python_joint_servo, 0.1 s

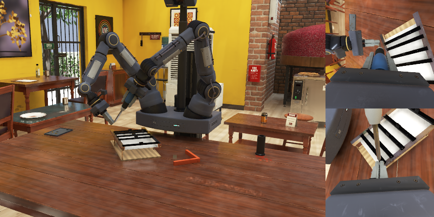R joints 9 36 -18 102 24 65 45, 391 -225 122, -21 61 -76, 97 19 -12, 2. L joints -42 35 -8 104 27 36 24, 388 -130 237, 1 -57 -82, -18 81 -56, 34. Torso joints 506. Base. Camera 1742 725 535, -88 -42 -20, -44 90 2
right.servo_j([0.150, 0.625, -0.312, 1.786, 0.416, 1.138, 0.777])
right.gripper.move(0.002)
left.servo_j([-0.734, 0.603, -0.139, 1.809, 0.477, 0.632, 0.425])
left.gripper.move(0.034)
torso.move(0.506)
base.move(0.000, 0.000, 0.000)

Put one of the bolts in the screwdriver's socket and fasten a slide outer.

right.servo_j([0.152, 0.622, -0.311, 1.789, 0.418, 1.141, 0.775])
right.gripper.move(0.000)
left.servo_j([-0.732, 0.604, -0.136, 1.809, 0.481, 0.629, 0.422])
left.gripper.move(0.024)
